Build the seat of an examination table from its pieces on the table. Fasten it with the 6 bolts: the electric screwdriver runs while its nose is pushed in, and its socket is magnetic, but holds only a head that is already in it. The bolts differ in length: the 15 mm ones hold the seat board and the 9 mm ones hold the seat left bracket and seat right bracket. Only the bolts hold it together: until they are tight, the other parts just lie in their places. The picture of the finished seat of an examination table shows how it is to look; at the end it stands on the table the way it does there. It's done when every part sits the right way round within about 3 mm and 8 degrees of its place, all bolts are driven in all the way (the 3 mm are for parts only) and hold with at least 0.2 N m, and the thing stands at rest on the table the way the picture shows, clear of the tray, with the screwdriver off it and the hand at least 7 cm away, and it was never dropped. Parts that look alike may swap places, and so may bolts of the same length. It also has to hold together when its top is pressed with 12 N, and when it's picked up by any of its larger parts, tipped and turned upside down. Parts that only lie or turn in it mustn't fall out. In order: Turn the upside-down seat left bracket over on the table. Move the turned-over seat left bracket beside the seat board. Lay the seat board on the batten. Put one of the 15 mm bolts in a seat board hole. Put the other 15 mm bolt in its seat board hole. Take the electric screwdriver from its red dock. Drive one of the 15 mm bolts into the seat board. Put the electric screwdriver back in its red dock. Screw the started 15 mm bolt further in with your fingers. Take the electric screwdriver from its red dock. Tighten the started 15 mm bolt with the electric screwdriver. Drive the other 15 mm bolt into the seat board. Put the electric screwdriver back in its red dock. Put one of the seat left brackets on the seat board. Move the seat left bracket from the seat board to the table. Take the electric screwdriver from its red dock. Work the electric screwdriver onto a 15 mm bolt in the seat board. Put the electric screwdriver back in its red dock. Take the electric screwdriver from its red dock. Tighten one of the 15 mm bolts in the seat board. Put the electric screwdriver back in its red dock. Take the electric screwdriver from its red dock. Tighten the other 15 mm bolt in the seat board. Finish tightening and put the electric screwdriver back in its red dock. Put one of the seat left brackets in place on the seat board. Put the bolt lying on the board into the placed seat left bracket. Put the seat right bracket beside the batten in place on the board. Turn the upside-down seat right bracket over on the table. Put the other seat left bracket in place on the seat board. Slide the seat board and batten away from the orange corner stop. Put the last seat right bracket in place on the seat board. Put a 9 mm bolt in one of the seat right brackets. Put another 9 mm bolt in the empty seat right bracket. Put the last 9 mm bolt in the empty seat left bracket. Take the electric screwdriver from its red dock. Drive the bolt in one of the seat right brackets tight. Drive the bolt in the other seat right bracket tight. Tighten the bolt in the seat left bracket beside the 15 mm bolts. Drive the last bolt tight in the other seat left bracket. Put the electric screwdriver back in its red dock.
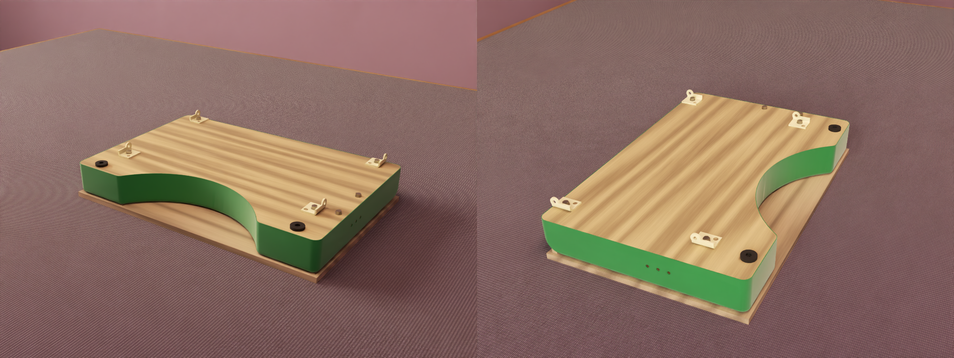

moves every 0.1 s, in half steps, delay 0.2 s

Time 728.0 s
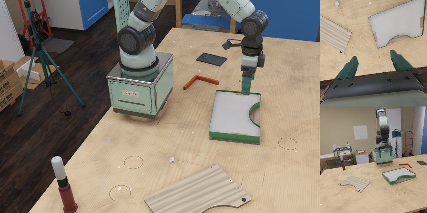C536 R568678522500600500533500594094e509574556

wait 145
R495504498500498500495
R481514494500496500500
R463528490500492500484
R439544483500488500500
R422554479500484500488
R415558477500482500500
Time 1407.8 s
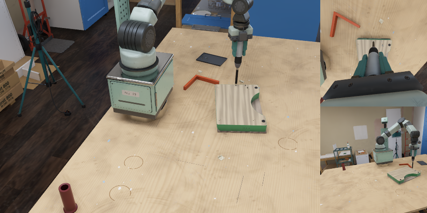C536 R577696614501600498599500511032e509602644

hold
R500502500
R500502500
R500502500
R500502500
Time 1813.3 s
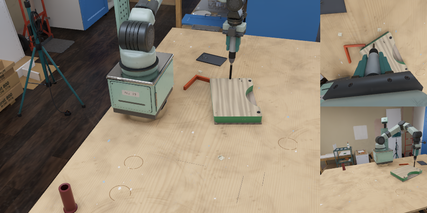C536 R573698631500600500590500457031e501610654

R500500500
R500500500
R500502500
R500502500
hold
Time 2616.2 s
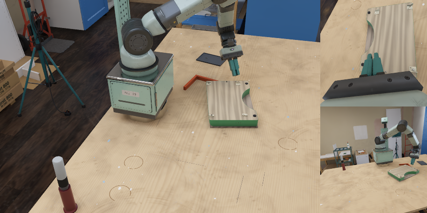C536 R577721606516574435402508485006e549614597

R529496384468516501500
R525498390469516502500e517532477
R525500390470516504500
R526504393470514506500
R523510403470512506500
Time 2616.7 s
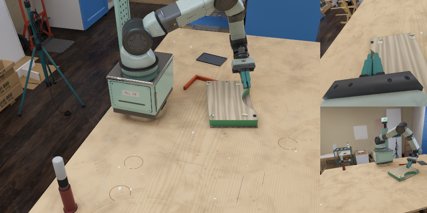C536 R584720576505554416400504497006e553620591

R518518413470512506500
R508522444475508502500
R498524471479504501500e513554506
R495518491487500500500
hold
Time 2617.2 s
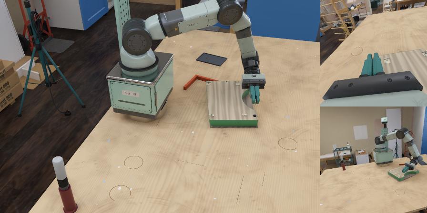C536 R587724558495533406400500505006e557634590

hold
R500500500
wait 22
R496500499
R485504495
R473508490
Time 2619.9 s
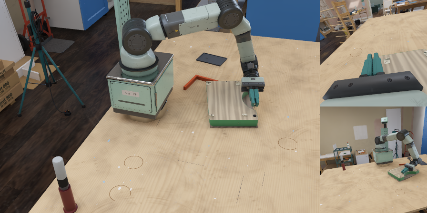C536 R587725558495531405400500505006e557636590

R465508485
R462510484
R465512485
R473514488
R483516493
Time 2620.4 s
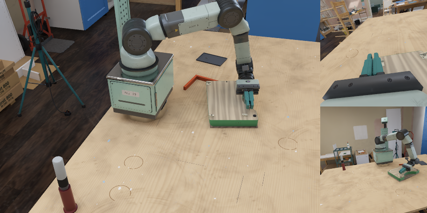C536 R579727555495531405400500505006e557634589

R493518498
R498514501
R500508500
R502506499
hold
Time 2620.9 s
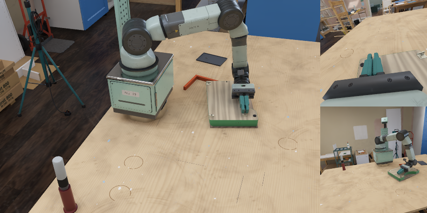C536 R576731554495531405400500505006e558637589

R501504502
R499506503
R499506503
R500506500
hold
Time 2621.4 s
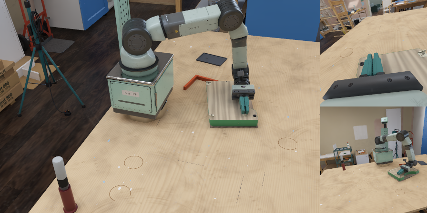C536 R577732554495531405400500505006e558638589

hold
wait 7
R500502500
R499500498
R499498498
R499496498
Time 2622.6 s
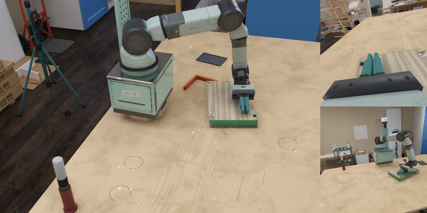C536 R577732554495531405400500505006e558638589

R500498500
R500502500
R500504500
R500504500
R500504500
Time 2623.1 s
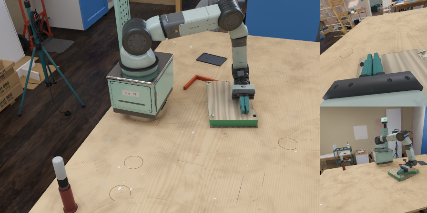C536 R576732554495531405400500505006e558638589

R500506500
hold
hold
hold
hold
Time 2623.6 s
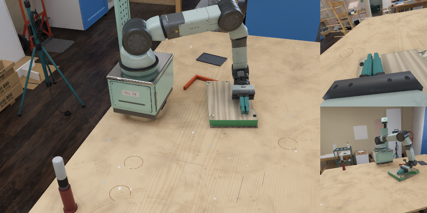C536 R577732554495530405400500505006e558638589

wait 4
R500504500
R500500500
R500498500
R501496502
hold
R501500502
R500504500
R500506500
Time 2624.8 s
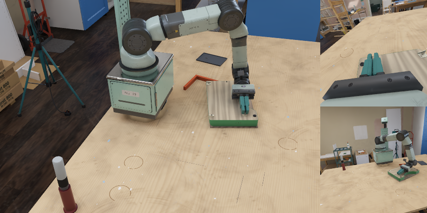C536 R577731554495531405400500505006e558637589

R502504499
R502506499
hold
hold
hold
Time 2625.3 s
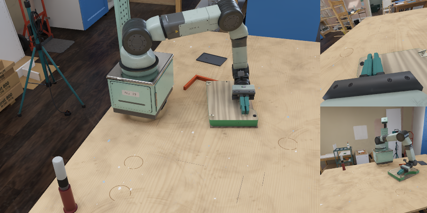C536 R577733554495531405400500505006e558639589

hold
hold
hold
hold
hold
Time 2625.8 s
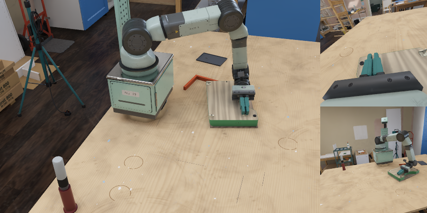C536 R577733554495531405400500505006e558638589

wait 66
R500502500
hold
R500502500500500500514
R500500500500500500505
Re502504493
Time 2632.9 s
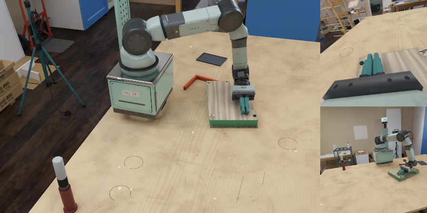C536 R577733554495531405400500505006e558639589

hold
hold
hold
R501492508
R501480521502500499500
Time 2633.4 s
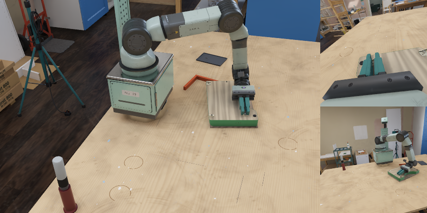C536 R577733554495531405400500505011e558639588

R501462538511500494500
R496448550523500486505
R491454571530502470500
R484476593529506456500
R482498610528510448505e480460534
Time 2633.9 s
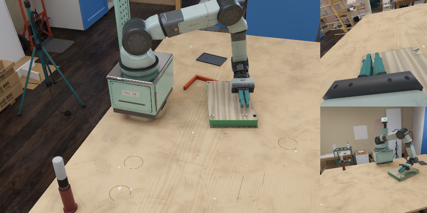C536 R577725562498541409400507505012e555625589

R482506612529514450500
R482508612531516451504
R480508613534518452500
R480506613533520456504
R480504617535524460500e483484536
